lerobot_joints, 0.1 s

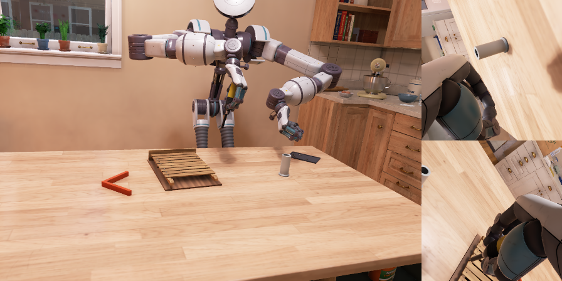R joints 103 49 -83 114 48 -87 48, 723 -202 280, -2 -34 -94, 98 16 -8, 19, tips 22 39 153, 34 77 154, 9 80 154. L joints 92 42 -98 113 5 -76 15, 750 168 136, 58 67 -46, -66 72 21, 0, tips 25 -49 133, 28 -65 135, 9 -56 79. Torso joints 488. Base. Camera 2050 -702 539, -91 30 -29, 29 96 8
{"right_j1.pos": 103.1, "right_j2.pos": 48.8, "right_j3.pos": -82.7, "right_j4.pos": 113.9, "right_j5.pos": 48.3, "right_j6.pos": -87.2, "right_j7.pos": 48.3, "right_grip.pos": 16, "right_thumb_x.pos": 22.3, "right_thumb_y.pos": 38.8, "right_thumb_z.pos": 152.5, "right_index_x.pos": 33.6, "right_index_y.pos": 77.3, "right_index_z.pos": 154.3, "right_middle_x.pos": 8.7, "right_middle_y.pos": 79.8, "right_middle_z.pos": 153.6, "left_j1.pos": 91.7, "left_j2.pos": 42.4, "left_j3.pos": -98.1, "left_j4.pos": 113.0, "left_j5.pos": 4.9, "left_j6.pos": -75.9, "left_j7.pos": 14.8, "left_grip.pos": 0, "left_thumb_x.pos": 25.1, "left_thumb_y.pos": -49.1, "left_thumb_z.pos": 133.2, "left_index_x.pos": 27.8, "left_index_y.pos": -64.8, "left_index_z.pos": 135.2, "left_middle_x.pos": 9.0, "left_middle_y.pos": -55.9, "left_middle_z.pos": 78.6, "t1.pos": 487.8, "forward.pos": 0.0, "left.pos": 0.0, "turn_left.pos": 0.0}

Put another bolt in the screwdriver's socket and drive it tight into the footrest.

{"right_j1.pos": 104.4, "right_j2.pos": 43.0, "right_j3.pos": -80.4, "right_j4.pos": 110.5, "right_j5.pos": 50.3, "right_j6.pos": -91.4, "right_j7.pos": 52.6, "right_grip.pos": 4, "right_thumb_x.pos": 23.3, "right_thumb_y.pos": 61.7, "right_thumb_z.pos": 144.6, "right_index_x.pos": 32.3, "right_index_y.pos": 68.4, "right_index_z.pos": 151.6, "right_middle_x.pos": 8.4, "right_middle_y.pos": 66.5, "right_middle_z.pos": 147.9, "left_j1.pos": 89.1, "left_j2.pos": 41.0, "left_j3.pos": -99.5, "left_j4.pos": 111.9, "left_j5.pos": -9.2, "left_j6.pos": -77.9, "left_j7.pos": 19.2, "left_grip.pos": 0, "left_thumb_x.pos": 25.6, "left_thumb_y.pos": -53.4, "left_thumb_z.pos": 131.0, "left_index_x.pos": 28.1, "left_index_y.pos": -62.0, "left_index_z.pos": 134.1, "left_middle_x.pos": 9.0, "left_middle_y.pos": -55.3, "left_middle_z.pos": 79.0, "t1.pos": 488.5, "forward.pos": 0.1, "left.pos": 0.0, "turn_left.pos": 0.0}
